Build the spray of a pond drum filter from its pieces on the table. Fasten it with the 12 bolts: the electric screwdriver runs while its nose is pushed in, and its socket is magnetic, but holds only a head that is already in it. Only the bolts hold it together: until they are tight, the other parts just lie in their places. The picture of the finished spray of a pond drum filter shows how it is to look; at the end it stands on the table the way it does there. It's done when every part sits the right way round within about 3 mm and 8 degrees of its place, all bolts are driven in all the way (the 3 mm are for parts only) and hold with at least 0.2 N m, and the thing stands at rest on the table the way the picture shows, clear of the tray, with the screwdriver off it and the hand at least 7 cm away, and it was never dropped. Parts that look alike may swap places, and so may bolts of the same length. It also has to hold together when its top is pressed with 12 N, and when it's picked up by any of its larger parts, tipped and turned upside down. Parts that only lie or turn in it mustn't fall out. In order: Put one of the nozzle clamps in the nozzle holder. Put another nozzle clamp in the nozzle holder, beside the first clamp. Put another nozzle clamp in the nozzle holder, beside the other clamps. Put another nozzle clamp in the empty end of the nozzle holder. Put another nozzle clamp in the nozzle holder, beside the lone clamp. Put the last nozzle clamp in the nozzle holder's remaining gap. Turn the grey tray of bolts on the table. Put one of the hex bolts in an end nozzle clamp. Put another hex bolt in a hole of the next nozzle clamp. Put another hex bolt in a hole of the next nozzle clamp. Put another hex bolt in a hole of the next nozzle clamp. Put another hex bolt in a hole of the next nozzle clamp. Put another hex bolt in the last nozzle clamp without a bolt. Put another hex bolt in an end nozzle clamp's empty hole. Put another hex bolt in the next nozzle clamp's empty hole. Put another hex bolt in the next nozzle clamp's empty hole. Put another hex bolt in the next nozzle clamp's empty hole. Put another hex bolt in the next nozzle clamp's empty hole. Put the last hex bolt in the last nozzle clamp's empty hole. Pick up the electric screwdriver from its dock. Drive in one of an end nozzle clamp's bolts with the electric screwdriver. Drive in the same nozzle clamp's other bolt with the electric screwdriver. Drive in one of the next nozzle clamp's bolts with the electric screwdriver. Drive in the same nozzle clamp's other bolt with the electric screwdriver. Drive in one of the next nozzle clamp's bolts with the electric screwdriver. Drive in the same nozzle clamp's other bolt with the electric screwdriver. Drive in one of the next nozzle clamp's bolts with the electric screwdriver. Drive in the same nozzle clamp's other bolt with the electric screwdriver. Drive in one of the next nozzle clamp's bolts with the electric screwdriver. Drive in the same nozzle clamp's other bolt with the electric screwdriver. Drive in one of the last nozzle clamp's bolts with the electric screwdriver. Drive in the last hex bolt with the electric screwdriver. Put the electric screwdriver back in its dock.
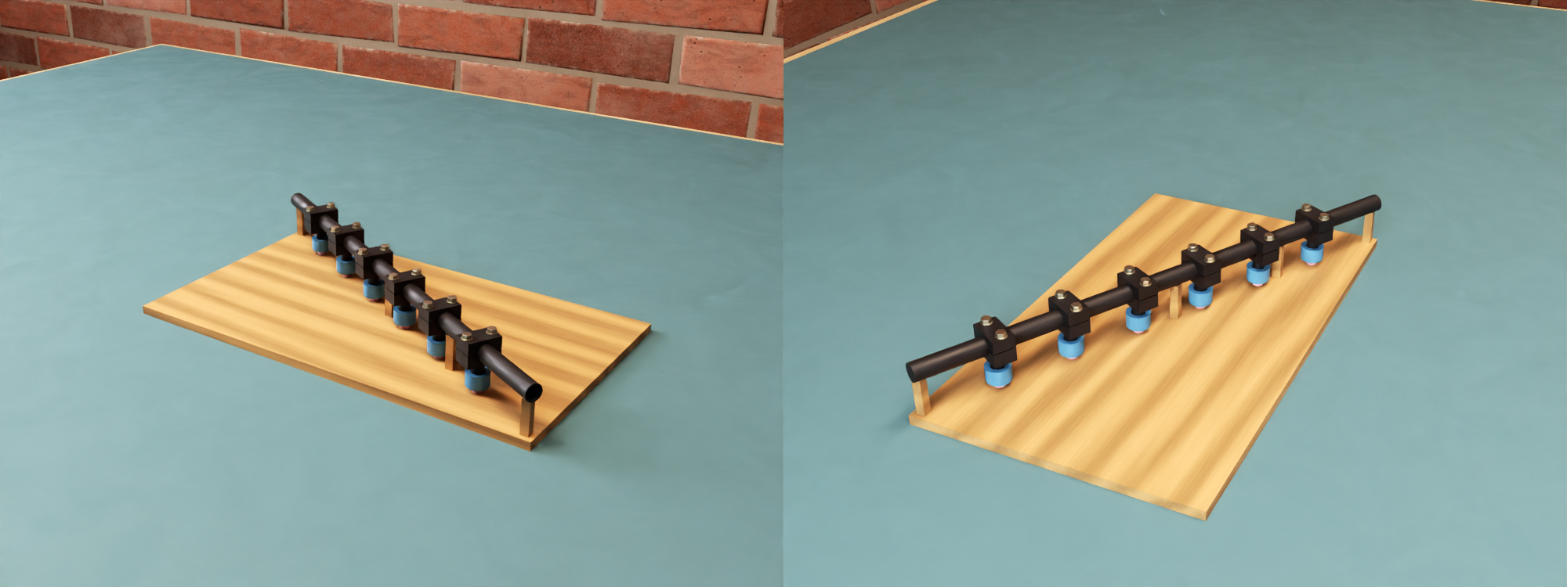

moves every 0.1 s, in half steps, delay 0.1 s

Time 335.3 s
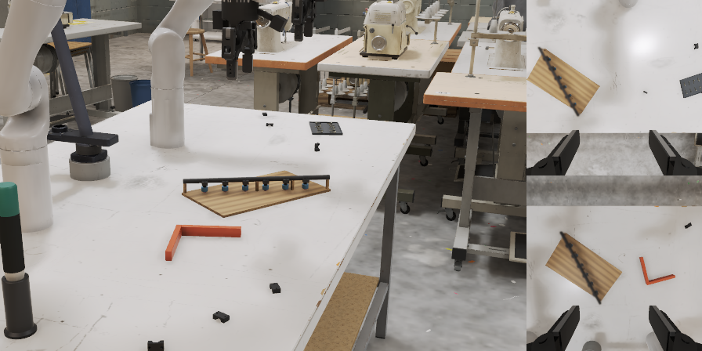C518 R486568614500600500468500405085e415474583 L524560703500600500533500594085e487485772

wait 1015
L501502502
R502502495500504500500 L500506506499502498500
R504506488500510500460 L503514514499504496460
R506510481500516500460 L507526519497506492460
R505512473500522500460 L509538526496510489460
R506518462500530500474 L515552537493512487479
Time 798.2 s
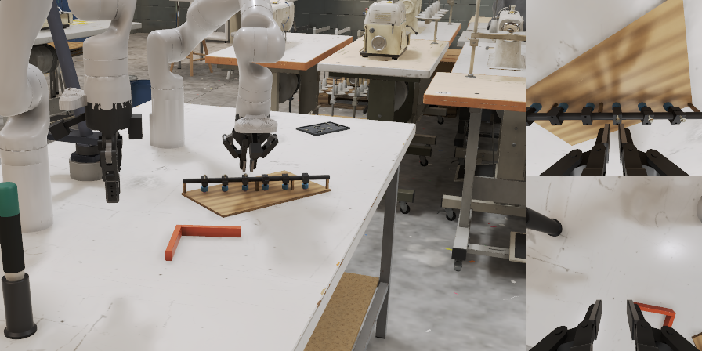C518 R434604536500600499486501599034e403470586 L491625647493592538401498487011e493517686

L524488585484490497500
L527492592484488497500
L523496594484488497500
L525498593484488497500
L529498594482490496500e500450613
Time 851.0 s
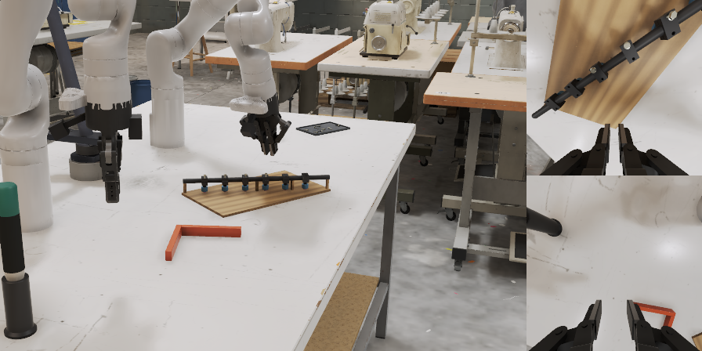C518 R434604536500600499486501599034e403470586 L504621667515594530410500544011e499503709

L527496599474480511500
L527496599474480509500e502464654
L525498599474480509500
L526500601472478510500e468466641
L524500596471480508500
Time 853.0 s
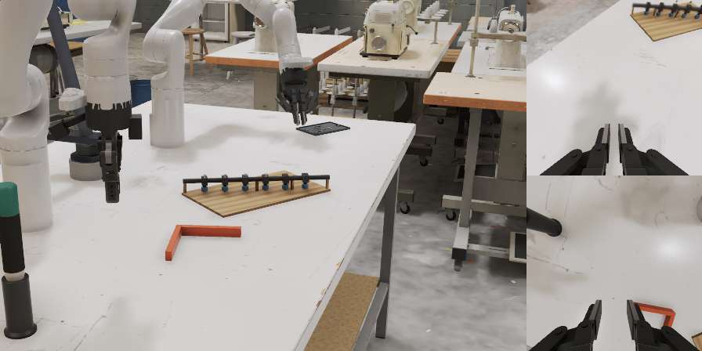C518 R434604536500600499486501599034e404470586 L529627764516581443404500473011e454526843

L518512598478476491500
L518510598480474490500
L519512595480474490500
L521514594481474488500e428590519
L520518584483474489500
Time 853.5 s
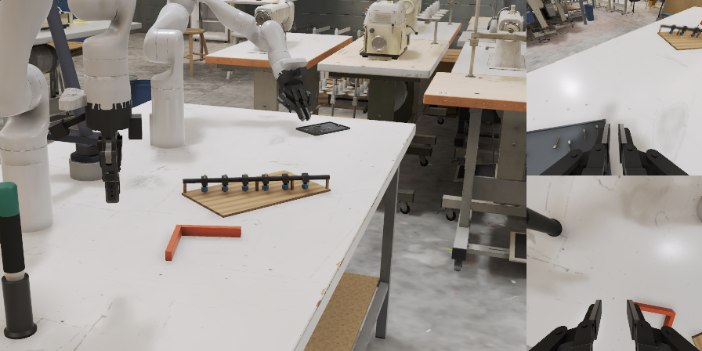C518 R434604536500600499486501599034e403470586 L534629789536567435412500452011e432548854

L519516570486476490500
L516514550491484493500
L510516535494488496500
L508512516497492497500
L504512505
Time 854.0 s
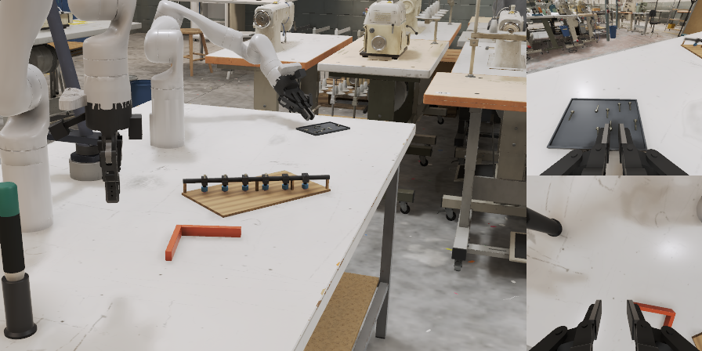C518 R434604536500600499486501599034e403470586 L538633806552556435422500437011e421565856

L504506499
L501504497500500500500
L501500497
hold
hold
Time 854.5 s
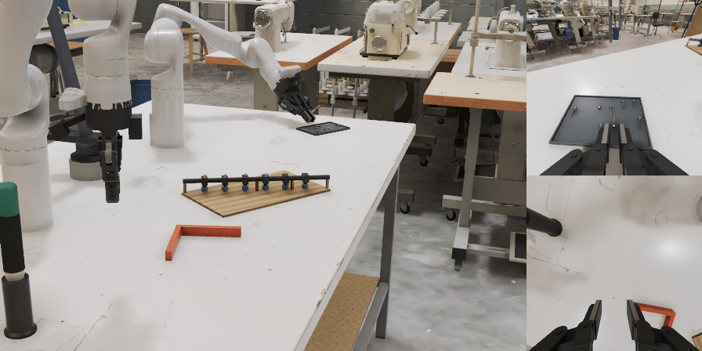C518 R434604536500600499486501599034e403470586 L538635806554555436423500436011e421567856

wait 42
L502500499
L502502495
L507504491
L512508487
L514510486
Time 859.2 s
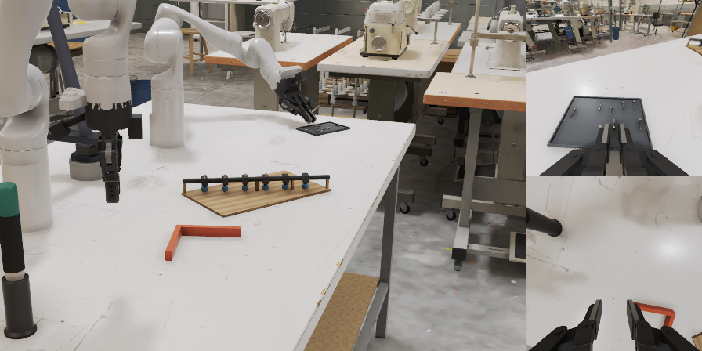C518 R434604536500600499486501599034e403470586 L539635805554555436423500436011e421567856

L514512486
L509510490
L504510492
L500508500
hold
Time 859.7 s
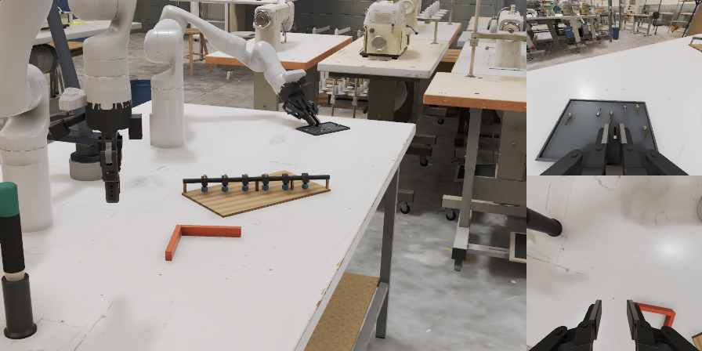C518 R434604536500600499486501599034e403470586 L542638802553555436423500436011e425568856

L500504500
hold
L500504500500500500494
L500504500500500500494
L500504500500500500495
hold
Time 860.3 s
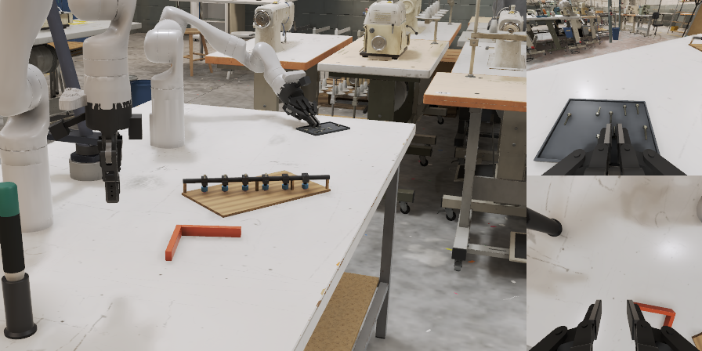C518 R434604536500600499486501599034e403470586 L542638802554554436423500436006e425569856

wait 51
L500500500
L500496500
L499490492503502501500
L498482482503504503500
L495476463506508506500
L490472448512510509500
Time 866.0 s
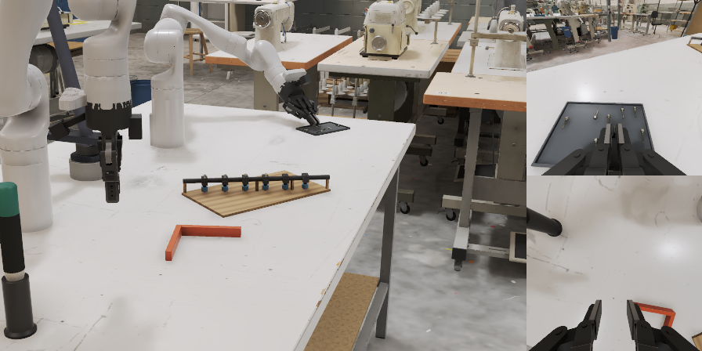C518 R434604536500600499486501599034e403470586 L542636800552556435422500437006e426566856

L485472429514516510500e545420490
L480478420519520510500
L478480410521522512500
L478480402522524513500
L480482401521524512500
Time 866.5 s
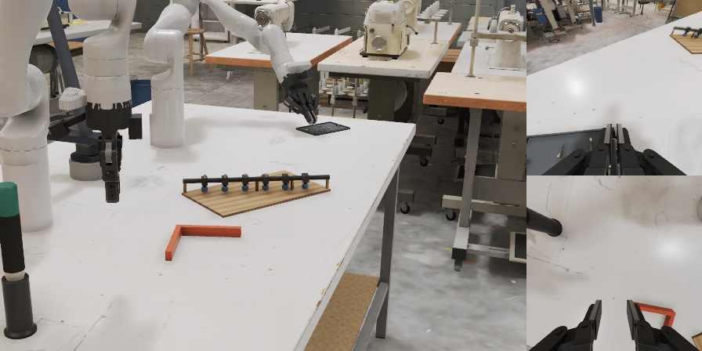C518 R434604536500600499486501599034e403470586 L538630782537569437414501449006e438544853

L482484402523522511500
L482486402524522508500
L481486400524524508500
L478488404524524506500
L477486406524524506500e583420400
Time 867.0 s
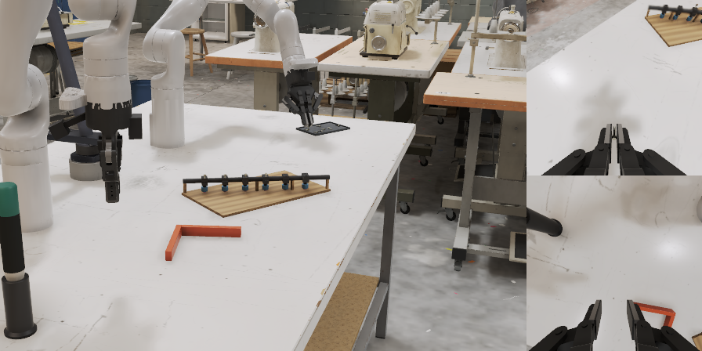C518 R434604536500600499486501599034e403470586 L533627756518583448405501469006e463518836

L475490407524522506500
L478492404525522504500
L480494403524524502500
L485490404526524501500
L483490404526524501500
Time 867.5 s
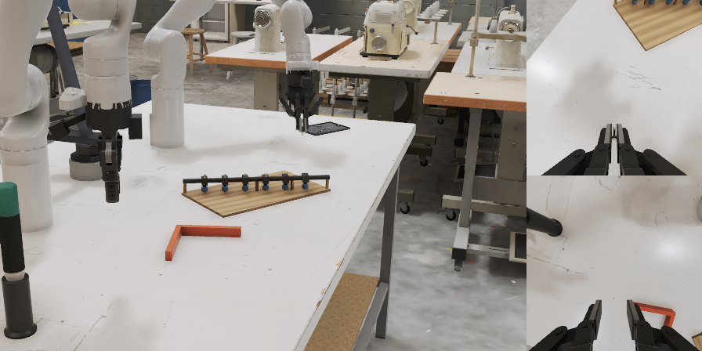C518 R434604536500600499486501599034e403470586 L527624731505593464401501489006e484499806

L481488400525524499500e545466365
L478492404525522498500
L481492405524524496500
L480492407524524496500
L480492407526524495500
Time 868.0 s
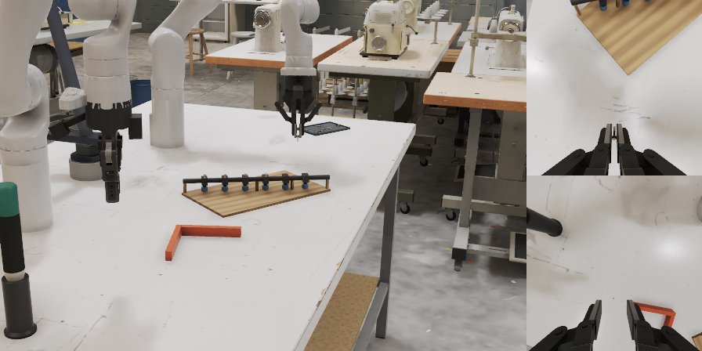C518 R434604536500600499486501599034e403470586 L522622707500599486401502511006e495491771

L481494405525524493500
L483500406525524493500e521520374
L483504404525522493500
L480504403524522491500
L478502402522524490500
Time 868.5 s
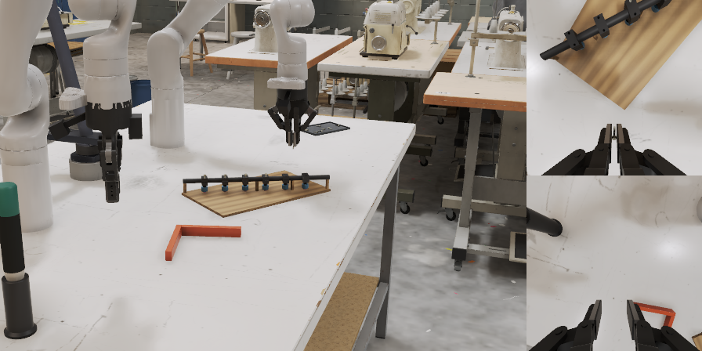C518 R434604536500600499486501599034e403470586 L518621683505600508405502532006e501494738

L481500405523524487500
L483500406523524487500
L486502407521524488500e481550381
L489508417519522489500
L489512427515518488500
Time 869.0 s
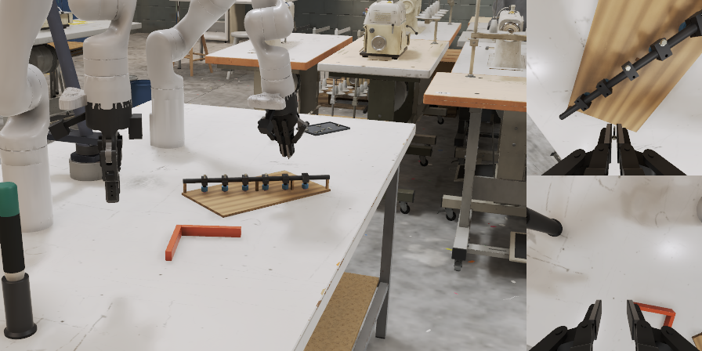C518 R434604536500600499486501599034e403470586 L513621658517595525414502551006e498504706

L489514446511514490500
L492514465508508493500
L497514480503504497500
L497514491
hold
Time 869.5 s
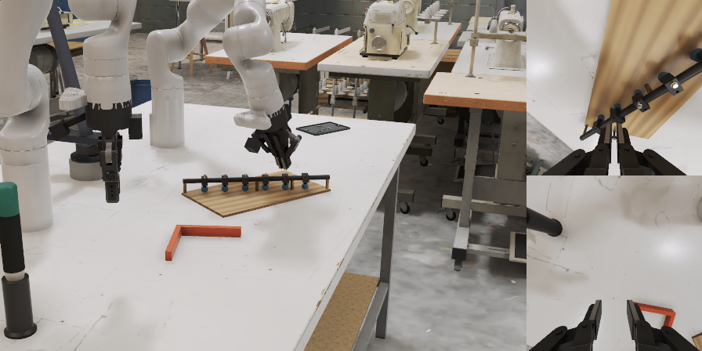C518 R434604536500600499486501599034e403470586 L511624645526591531420502560006e492513689

hold
hold
hold
hold
hold
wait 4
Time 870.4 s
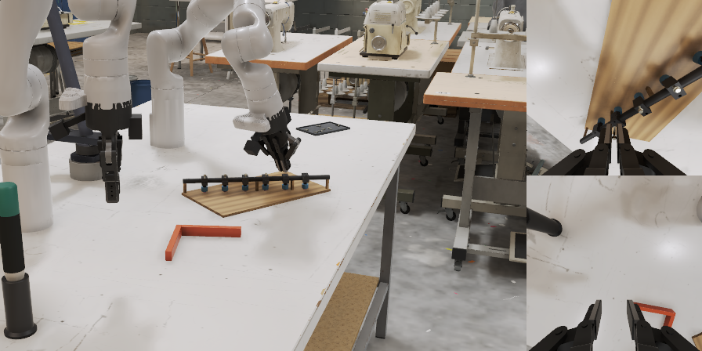C518 R434604536500600499486501599034e403470586 L511625645527591531420503560006e493513689

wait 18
L500502500
L500506500
L500508500
L502510499499500498500
L501508497
L499506498
L498504501
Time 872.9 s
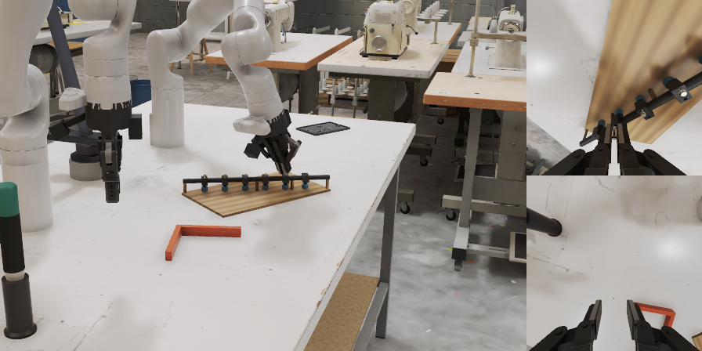C518 R434604536500600499486501599034e403470586 L511627645527591531420504560006e493514688

hold
hold
L500502500
hold
L501502502
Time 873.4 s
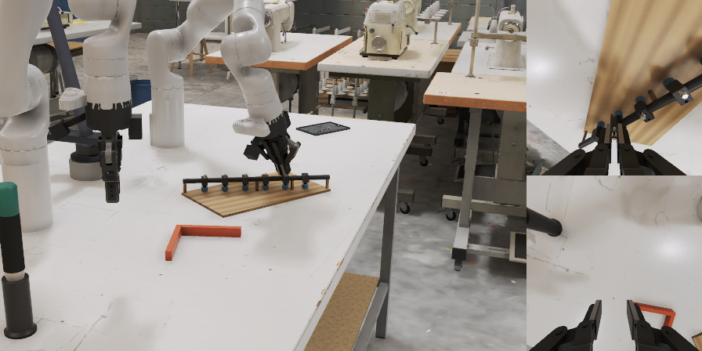C518 R434604536500600499486501599034e403470586 L511628645528591531420504560006e493514688

hold
hold
L500500500
hold
hold
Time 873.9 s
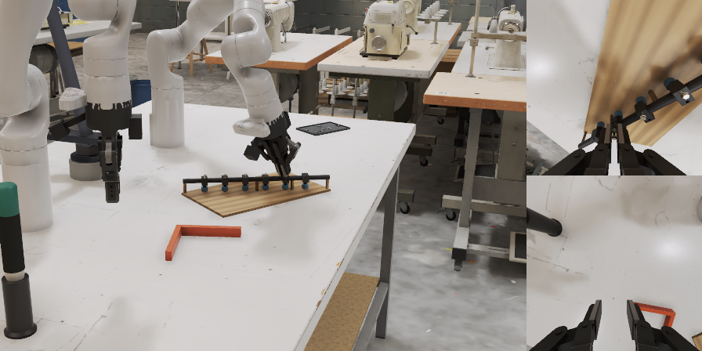C518 R434604536500600499486501599034e403470586 L511628645528591531420504560006e493514688

hold
hold
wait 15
L500502500
hold
L500504500
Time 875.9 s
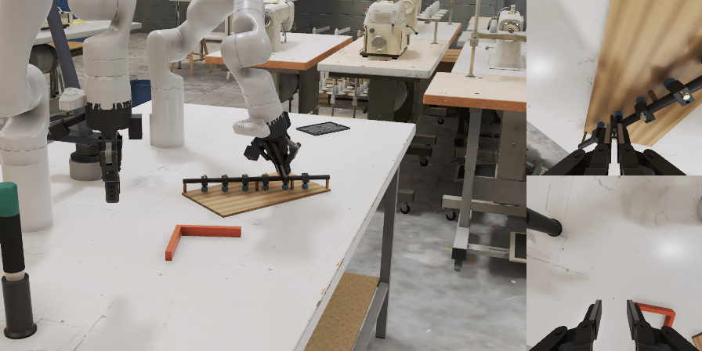C518 R434604536500600499486501599034e403470586 L511628645528591531420504560006e493514688

L500504500
L500506500
L500504500
hold
hold
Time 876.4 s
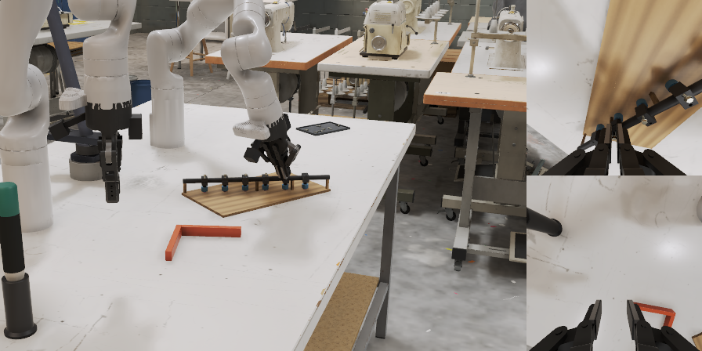C518 R434604536500600499486501599034e403470586 L511630645528591531420504560006e493515688

hold
hold
L500500500
hold
L500502500
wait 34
L500500500500500500505
hold
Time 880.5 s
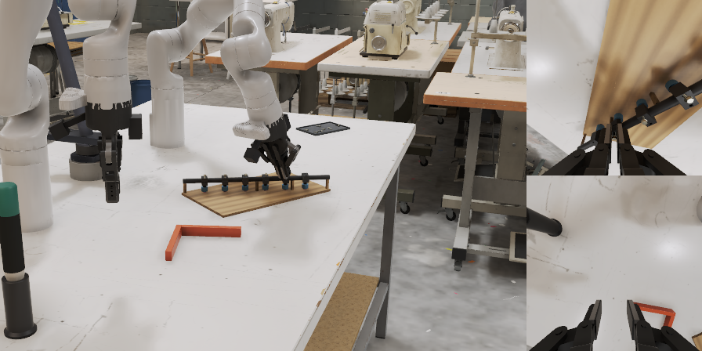C518 R434604536500600499486501599034e403470586 L511630645528591531420504560006e493515688

hold
hold
hold
hold
hold
hold
L500500500
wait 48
L499496498
L500490500
L502484506498498501500
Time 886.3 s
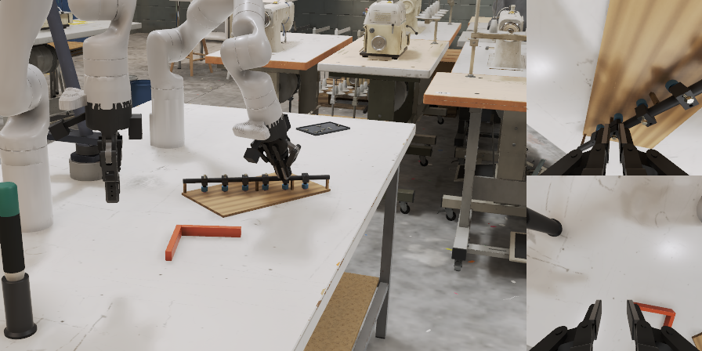C518 R434604536500600499486501599034e403470586 L511630645528591531420504560011e493515688

L504480516497496503500
L508478533492492507500
L510478552488488508500e529460575
L517482570483484510500
L518490585479482514500
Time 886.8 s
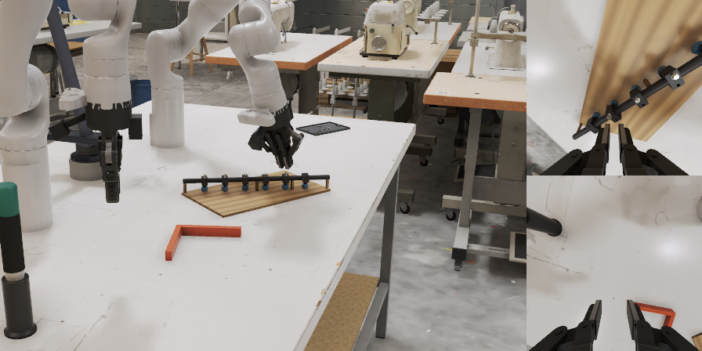C518 R434604536500600499486501599034e403470586 L512624651523593527417504556011e496509697

L524492591478478514500
L525496593476478515500
L525498593475480513500
L525500595476480511500e511472638
L525498595476480511500
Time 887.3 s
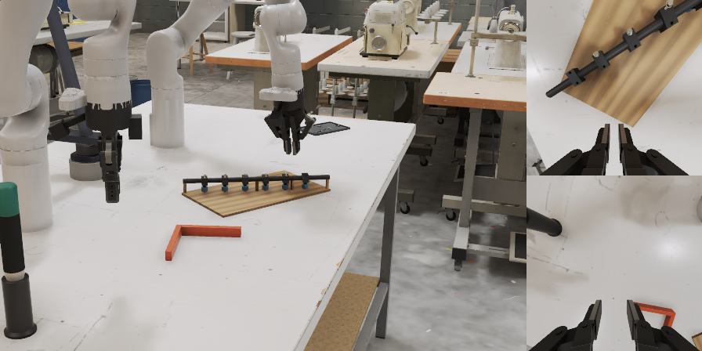C518 R434604536500600499486501599034e403470586 L518623674509599511408504540011e502497729

L529496598476480511500
L527496601476480509500
L524500602476482509500
L522502603477482506500
L524504604477482506500
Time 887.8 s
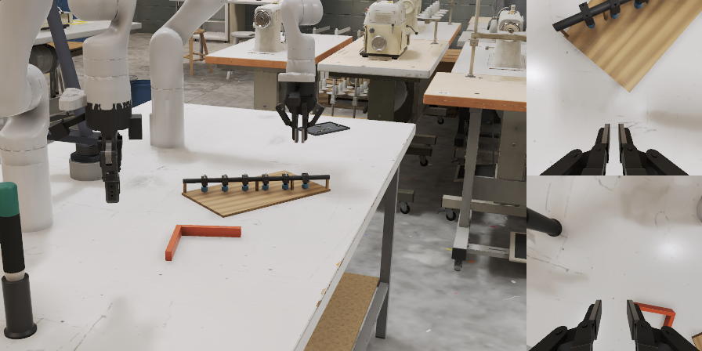C518 R434604536500600499486501599034e404470586 L524622699501600490403503523011e500493764

L524504602477482506500
L524506602476482504500e466538644
L524506598477482502500
L525508599478480504500
L527510599477480502500
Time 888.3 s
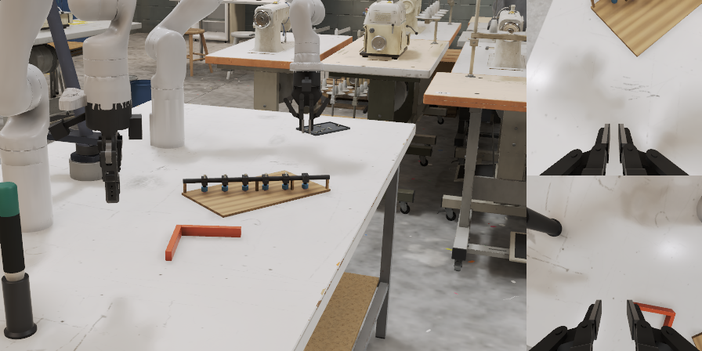C518 R434604536500600499486501599034e404470586 L530623726501595470400503506011e491499799

L527512601477480502500
L527512599477482500500
L524510598477482500500
L522512596476480498500e428586600
L522512596476478498500
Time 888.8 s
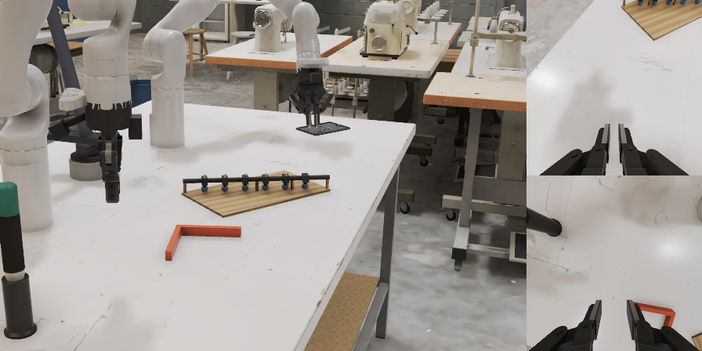C518 R434604536500600499486501599034e403470586 L537625751507587452401501489011e475516829

L520516599475478496500
L523516600477480495500
L523516600476478494500
L527512599476478494500
L524514602476476492500
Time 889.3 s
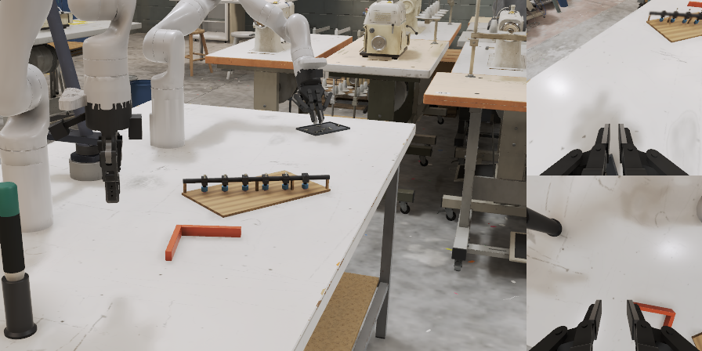C518 R434604536500600499486501599034e403470586 L543628777521575437405501470011e456539848

L522514596476476492500
L518516587480478490500
L518518568482482492500
L515520548487484492500
L511518530490488495500
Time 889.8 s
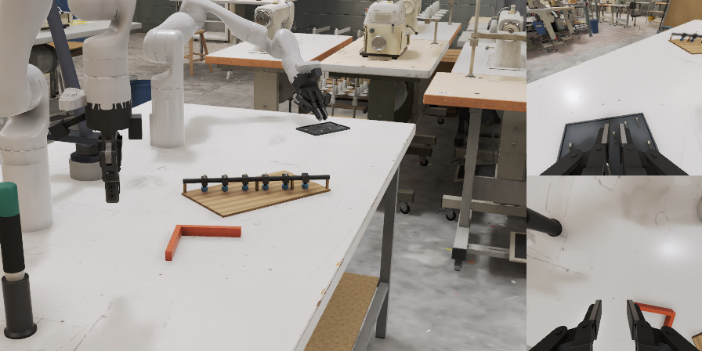C518 R434604536500600499486501599034e403470586 L548632800539559429412500452011e442560855

L509512514
L506508504
L503504497
hold
hold
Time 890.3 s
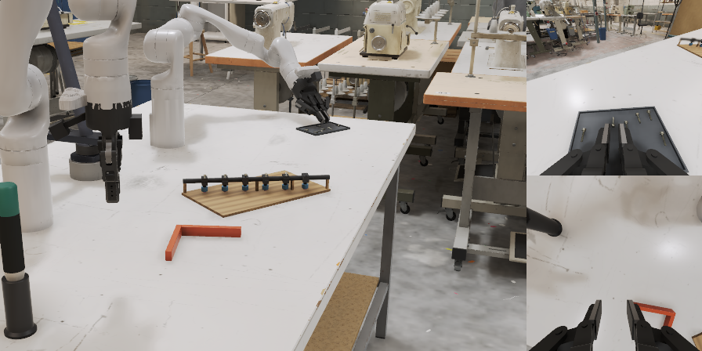C518 R434604536500600499486501599034e403470586 L550635804544555429415500447011e440567856

L500500500
hold
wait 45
L503502497
L506504492e498512501
L507506485499498498500
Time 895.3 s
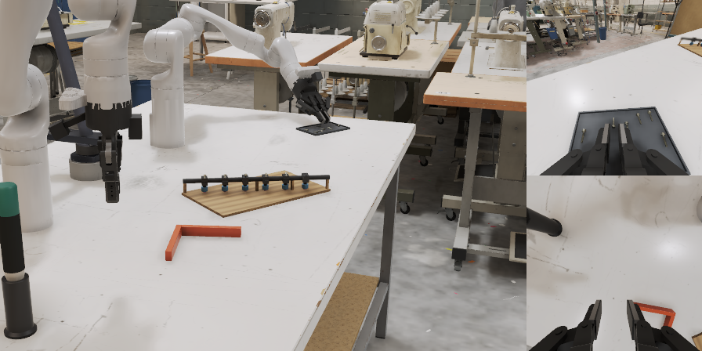C518 R434604536500600499486501599034e403470586 L550635804544555429415500447011e440566856

L508508480
L511508483
L510510486
L506510494
L502510499
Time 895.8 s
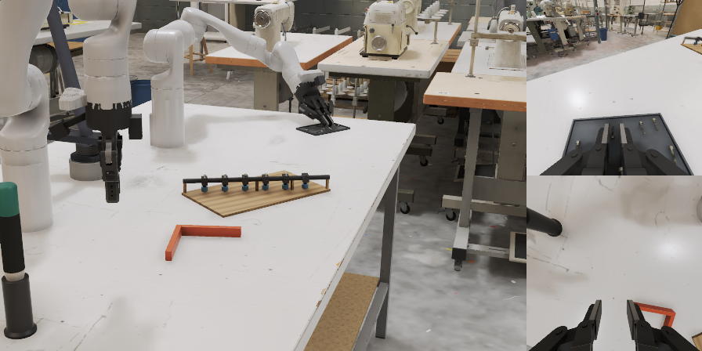C518 R434604536500600499486501599034e403470586 L553638800545554429416500446011e441569856

L501508502
hold
hold
L500504500501500502494
L500504500501500502494
L500506500500500500495
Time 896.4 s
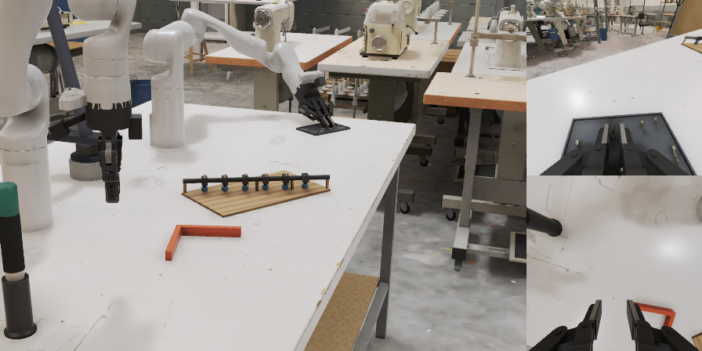C518 R434604536500600499486501599034e403470586 L553638800545554429416500446011e442570856

hold
L498504501
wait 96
L500502500
L500498500503500501500
L497490492
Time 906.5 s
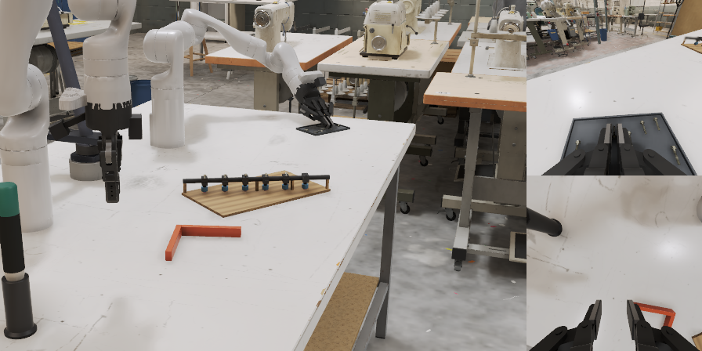C518 R434604536500600499486501599034e403470586 L553638800545554429416500446006e442570856

L494480483505504502500
L488476466508508506500
L486474450512512509500
L486476424516516509500
L487474411520520510500
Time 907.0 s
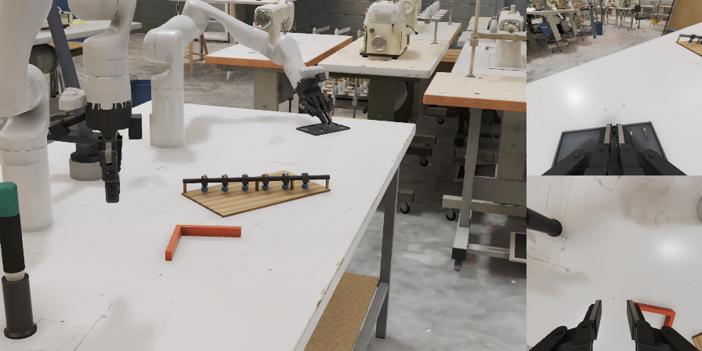C518 R434604536500600499486501599034e403470586 L551634793539560430413500451006e445561855

L485478404520522510500
L482482409522522509500
L480486409522522509500
L480482409524522508500
L478486410524522508500
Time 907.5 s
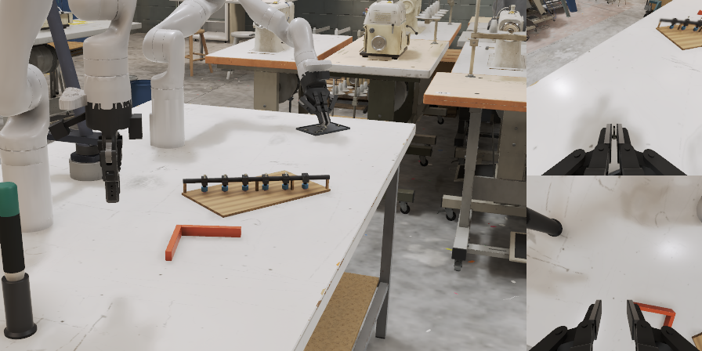C518 R434604536500600499486501599034e403470586 L547629769521575437405500468006e462537846

L480486407524522506500
L480488403523522505500
L480486403525520504500
L480486403525520504500
L483486404524522502500
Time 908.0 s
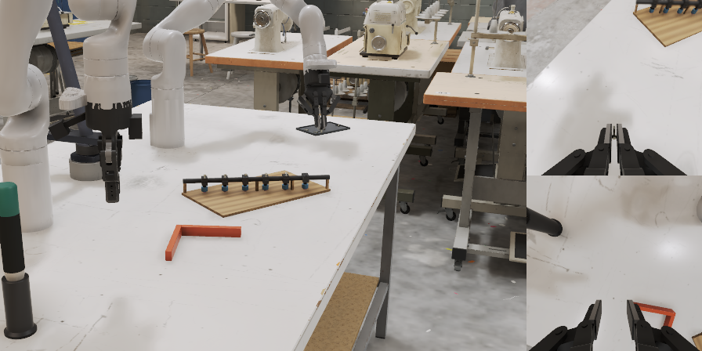C518 R434604536500600499486501599034e403470586 L541626745506588452401500487006e482515824

L480488407524522502500e560448387
L480486407526522501500
L482488409525522499500
L485490410525522498500
L483494411525522498500
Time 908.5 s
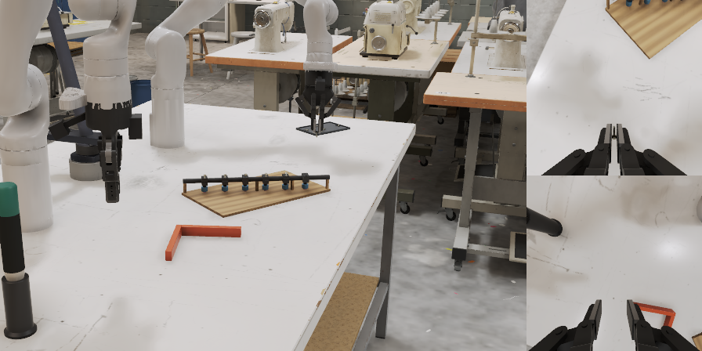C518 R434604536500600499486501599034e403470586 L536622721497596473400499506006e497501794

L482494407524522496500
L480496407526522495500
L480496409526522495500e525500374
L480496409523522494500
L483498411523520492500
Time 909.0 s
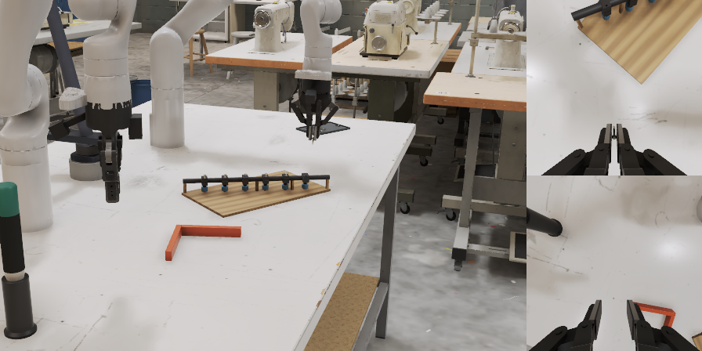C518 R434604536500600499486501599034e403470586 L532621697497600495403499526006e505497761

L482500407524522491500
L479500406524522491500
L480500403522522490500
L482500402521522488500
L485502404523522487500
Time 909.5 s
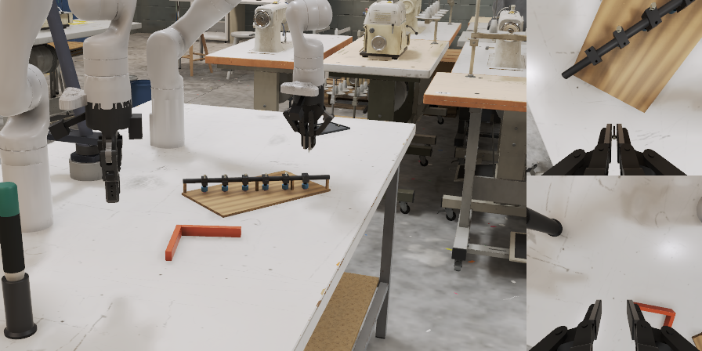C518 R434604536500600499486501599034e403470586 L527621673505599515410498543006e507502728

L485504410523522487500e480548378
L488508419519518489500
L490514431515516488500
L493520450510512492500
L494520466506508494500
